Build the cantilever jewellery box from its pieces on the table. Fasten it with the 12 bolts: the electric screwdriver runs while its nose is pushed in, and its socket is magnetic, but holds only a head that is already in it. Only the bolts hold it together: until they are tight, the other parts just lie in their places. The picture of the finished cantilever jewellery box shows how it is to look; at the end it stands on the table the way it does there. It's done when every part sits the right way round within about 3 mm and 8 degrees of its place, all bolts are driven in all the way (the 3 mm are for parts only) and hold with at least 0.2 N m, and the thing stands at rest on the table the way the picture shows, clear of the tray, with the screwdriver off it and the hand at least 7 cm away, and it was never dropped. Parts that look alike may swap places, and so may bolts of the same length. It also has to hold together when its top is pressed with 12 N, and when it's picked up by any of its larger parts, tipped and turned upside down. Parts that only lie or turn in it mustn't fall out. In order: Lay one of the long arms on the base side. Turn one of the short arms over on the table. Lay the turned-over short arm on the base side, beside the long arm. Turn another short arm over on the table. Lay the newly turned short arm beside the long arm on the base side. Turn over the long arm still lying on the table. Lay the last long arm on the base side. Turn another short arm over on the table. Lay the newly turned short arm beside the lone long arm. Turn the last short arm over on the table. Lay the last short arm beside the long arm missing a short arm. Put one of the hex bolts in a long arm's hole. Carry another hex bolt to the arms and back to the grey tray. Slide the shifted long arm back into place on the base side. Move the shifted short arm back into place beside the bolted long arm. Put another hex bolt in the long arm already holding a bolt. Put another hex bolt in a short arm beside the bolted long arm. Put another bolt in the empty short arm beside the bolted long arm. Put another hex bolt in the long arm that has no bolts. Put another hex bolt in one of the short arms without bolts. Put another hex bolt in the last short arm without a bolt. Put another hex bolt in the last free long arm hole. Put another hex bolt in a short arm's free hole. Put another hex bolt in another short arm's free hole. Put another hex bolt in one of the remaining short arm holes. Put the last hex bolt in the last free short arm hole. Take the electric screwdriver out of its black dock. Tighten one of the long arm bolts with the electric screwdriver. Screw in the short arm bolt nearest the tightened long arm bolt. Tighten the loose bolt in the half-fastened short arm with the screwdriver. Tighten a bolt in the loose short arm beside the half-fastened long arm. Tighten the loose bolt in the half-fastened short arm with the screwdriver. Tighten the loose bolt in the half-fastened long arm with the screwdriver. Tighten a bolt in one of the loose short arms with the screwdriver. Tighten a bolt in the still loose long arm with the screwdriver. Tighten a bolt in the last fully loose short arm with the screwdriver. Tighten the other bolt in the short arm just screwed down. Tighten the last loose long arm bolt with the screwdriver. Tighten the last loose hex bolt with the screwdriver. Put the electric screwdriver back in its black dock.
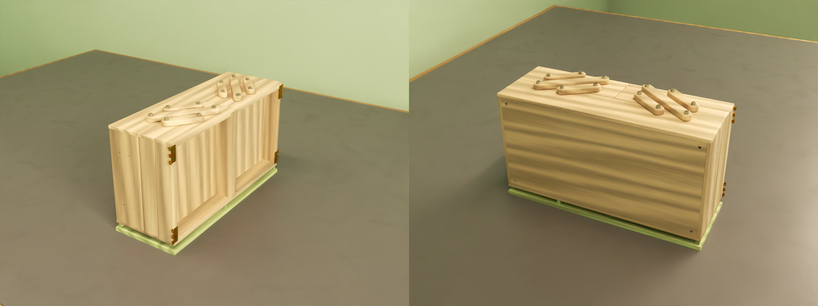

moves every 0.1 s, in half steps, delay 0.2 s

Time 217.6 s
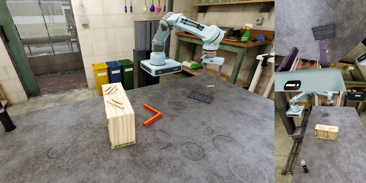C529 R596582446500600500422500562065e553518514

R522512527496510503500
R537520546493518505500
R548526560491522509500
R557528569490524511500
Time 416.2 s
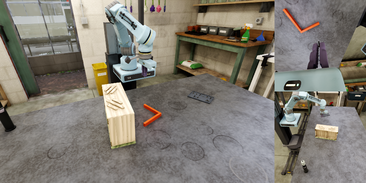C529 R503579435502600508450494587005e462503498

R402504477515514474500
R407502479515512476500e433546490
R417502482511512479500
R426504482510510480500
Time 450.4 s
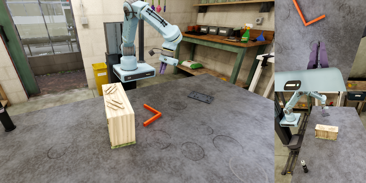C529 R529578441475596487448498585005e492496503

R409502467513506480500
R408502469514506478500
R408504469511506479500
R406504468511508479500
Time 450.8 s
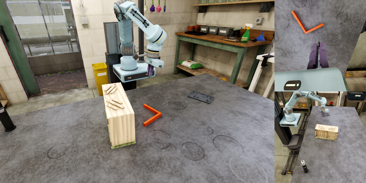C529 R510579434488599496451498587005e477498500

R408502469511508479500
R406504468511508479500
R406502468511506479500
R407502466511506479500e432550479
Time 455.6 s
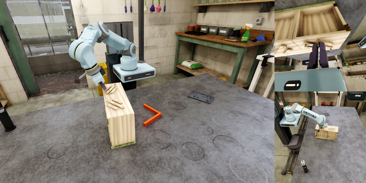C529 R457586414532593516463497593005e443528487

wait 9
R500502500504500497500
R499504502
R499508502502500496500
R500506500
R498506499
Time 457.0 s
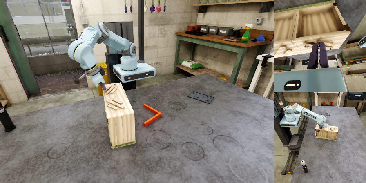C529 R457586414534593517463496593005e443529486

R500504500500504500500
R500504500500516500500
R500504500502528501500
R499504502502536501500
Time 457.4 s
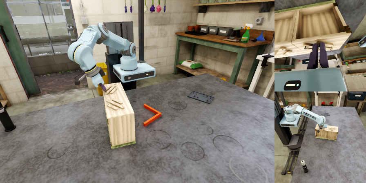C529 R457587414535592516465497594005e442529487

R499504502500536500500
R501502503500536500500
R502504501502536501500
R502504501502536501500
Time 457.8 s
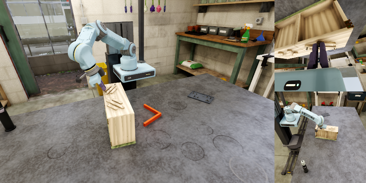C529 R457587414539592505494497600005e439524491

R502504501500534500500
R502504501500534500500
R502504501500536500500
R502504501502536501500e495478518
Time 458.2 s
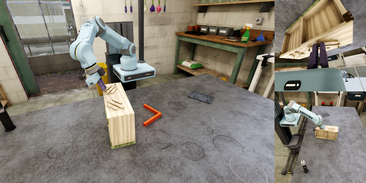C529 R457587414539592496517497599005e438519495

R502504501502534501500
R502504501502534501500
R504504502500536500500
R502504501500536500500
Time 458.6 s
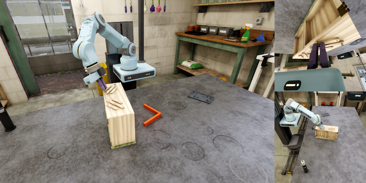C529 R458587414536592485545497589005e438513499

R502504501503534499500
R502504501503534499500
R502504501502534501500
R502502501502536501500
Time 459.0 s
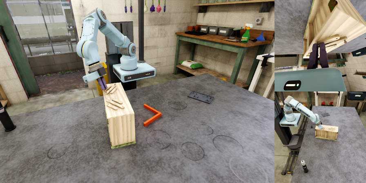C529 R458587414531592476567496574005e440508502

R502502501502536501500
R503502499502534501500
R503502499502530501500
R503502499500518500500
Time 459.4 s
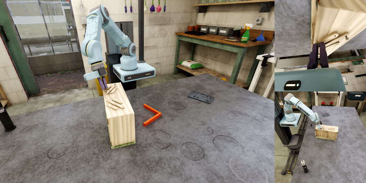C529 R458587415524592470583497556005e446504503

hold
R501502498501500498500
hold
hold
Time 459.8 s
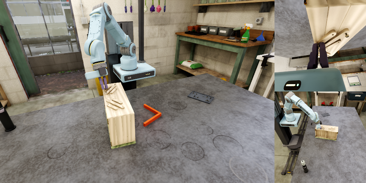C529 R458587414521592467589497546005e448502504

hold
hold
hold
hold
hold
hold
hold
hold
hold
R503500499
R503498499
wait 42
R501500498500500500514
R501500498500500500504
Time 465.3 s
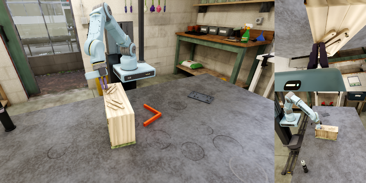C529 R458587414521592468589496546005e448502504

hold
hold
R500498500
R500490500
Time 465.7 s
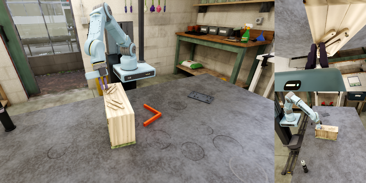C529 R459587414521592468589496546010e448503503

R501480503
R508470506502498501500
R519464507504494502500
R539472516507486504500
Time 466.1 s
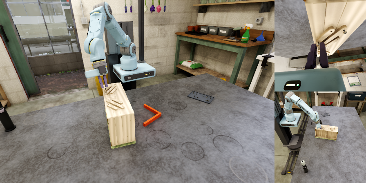C529 R460582415521593469588496547010e449501505

R559488526512478508500
R577494533516472513500
R591494538518468514500
R596496540519466516500
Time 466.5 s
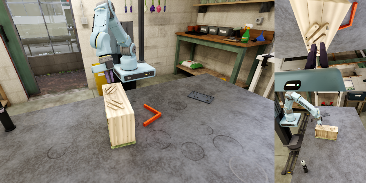C529 R471579420519596479581497559010e456498505

R597496539518466518500
R598494537518466518500
R592494536515466519500
R590494535512466520500
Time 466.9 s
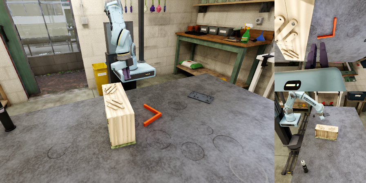C529 R495578429508600497561497579010e469496504

R594494535511464522500
R595496533511466522500
R591498533511466522500e564514490
R591496533509466522500
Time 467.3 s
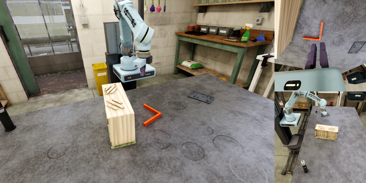C529 R512577436494600505542498591010e484496503

R592494536506466523500
R582496533505470521500
R568500526504474518500
R563504521503476517500
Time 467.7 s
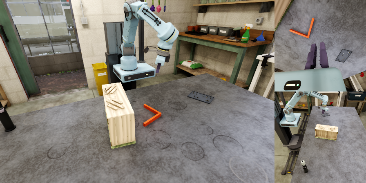C529 R532576444476597506518498598010e499499502

R570506525502474519500
R578514527499472520500
R586522529498470521500
R590530530497468523500
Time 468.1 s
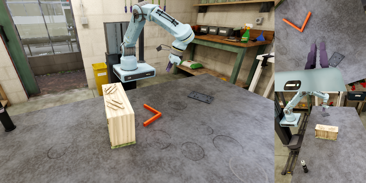C529 R546578449462593501499498600010e512503503

R589534528497468523500
R587542527495468522500
R585548523494470520500
R580552523493472519500e575558516
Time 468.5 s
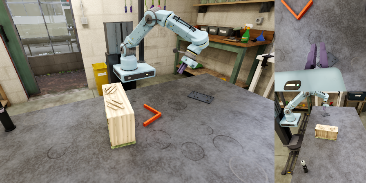C529 R566585455448585488475499597010e532512506

R578556527493472519500
R578560527491472518500
R578560524489472517500
R577564521489472517500
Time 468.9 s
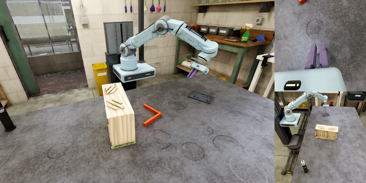C529 R585598461441574470454499589010e548525511

R576564519490472515500
R571564519488474514500
R570568522488474514500
R568566521489476512500
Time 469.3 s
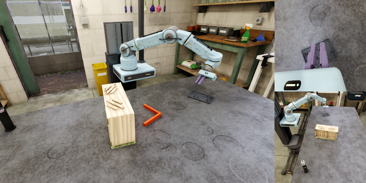C529 R599610465440565454439500579010e563543519

R563558517488478510500
R548544511492484507500
R530532507495490504500
R513518500496494503500
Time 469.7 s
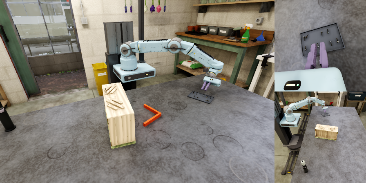C529 R613624469444556440427499568010e572562528

R506514501
hold
hold
hold
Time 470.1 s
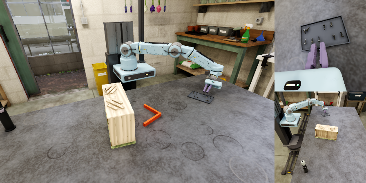C529 R615626469444555438425499567010e573567529

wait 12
R496504495
R489510487500502500500
R485514481
R486514484
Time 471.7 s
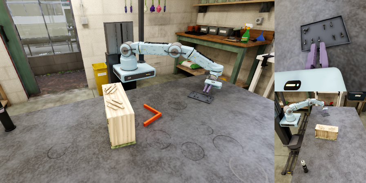C529 R614627468444555438425500567010e573567528

R489510490
R495506493
R497504496
R499504497
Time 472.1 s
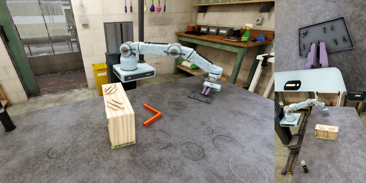C529 R611629465444555438426500567010e572568527

hold
hold
hold
R500500500500500500490
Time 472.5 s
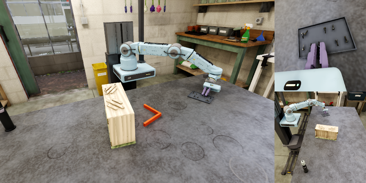C529 R611630465444555438426500567010e572568526

hold
hold
hold
hold
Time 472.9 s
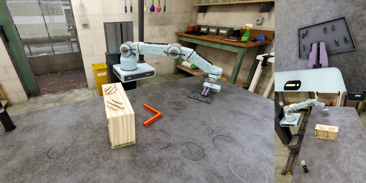C529 R611630465444555438426500567006e572568526

hold
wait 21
R498498499
R496484498
R490468497501502498500e491458486
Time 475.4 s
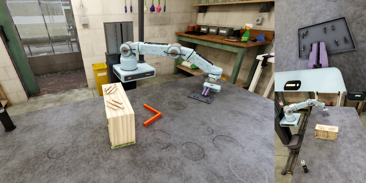C529 R611630465444555438426500567005e572568526

R470452489507504495500
R450440479512504490500
R440436476513506489500
R437430474514506487500
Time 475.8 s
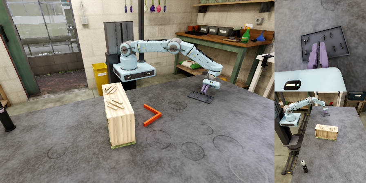C529 R605620462445560442427499568005e567552521

R433434472514506487500
R429436472514508487500
R428440474514508487500e423424467
R427440472514508487500
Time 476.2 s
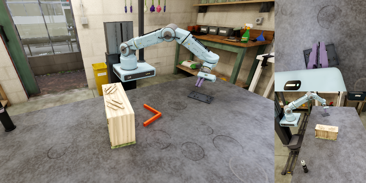C529 R589604456449571452431499572005e553530513

R427442472514506487500
R428444470514506485500
R425448471515508483500
R421448471515508483500
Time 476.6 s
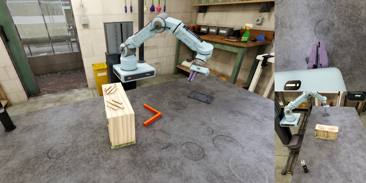C529 R575593451455580461434499575005e536515507

R419452470514508482500
R417458464514508482500e413464482
R414464465515508483500
R416472471515508483500
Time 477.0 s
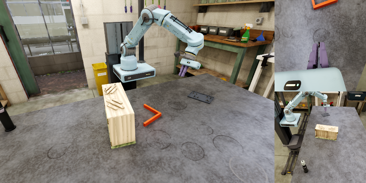C529 R557583443464589472438499579005e517505504

R422480471514508482500
R427490472511508483500
R435494473510506485500
R439498475509506487500
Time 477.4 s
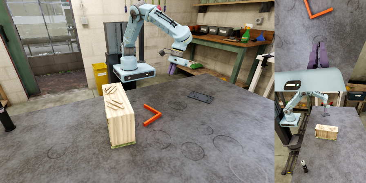C529 R540578437474595483443499582005e501501501

R430502471511506483500
R414504465513508480500e423510479
R408504464514510478500
R410504465514510478500
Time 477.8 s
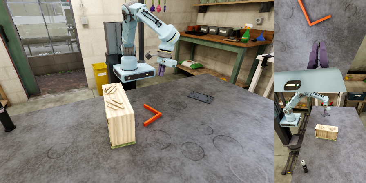C529 R522578430488599493447499585005e488501498

R412504466513508480500
R411504463513508480500
R411502463514508478500
R413502464512508477500
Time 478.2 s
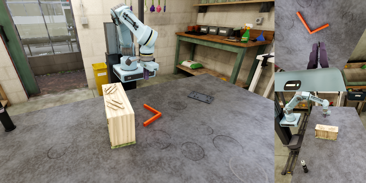C529 R503579422504600504453499588005e472506493

R410502465511510479500
R410504465511510479500
R409504462512508477500
R412506462509508478500
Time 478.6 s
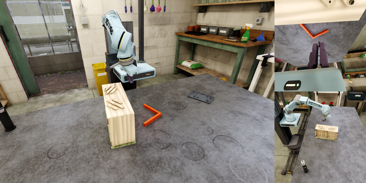C529 R486579415518598510458499591005e460515489

R426504469507508481500
R438504477507506486500
R461512484505504489500
R480520490
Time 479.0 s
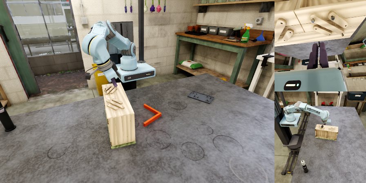C529 R468580408534593515463498593005e453530482

R491518495
R497512496
hold
hold
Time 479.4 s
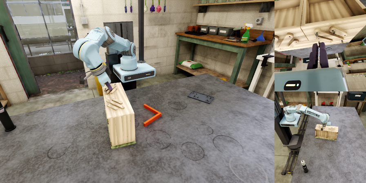C529 R466583407535592516463498593005e453534480

R502500501
hold
hold
hold
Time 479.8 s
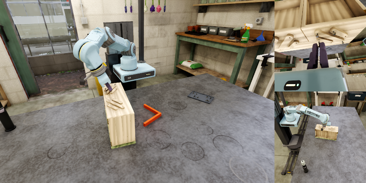C529 R466584407535592516463498593005e453535480

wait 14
R499502502
R497504501
hold
R500504500
R500504500
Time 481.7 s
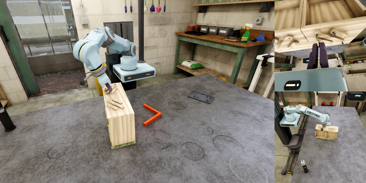C529 R466584407535592516463498593005e452535480

hold
R500502500
R500502500
R500502500
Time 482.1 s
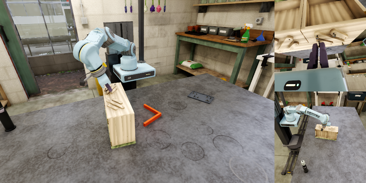C529 R466585407535592516463498593005e452535480

R498504499
hold
R498506499
hold
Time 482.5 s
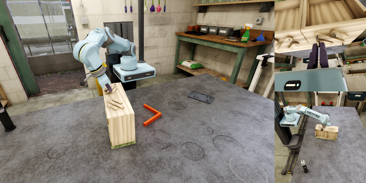C529 R466585407536592516463498593005e452535480

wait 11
R498504499
R498502499
hold
hold
hold
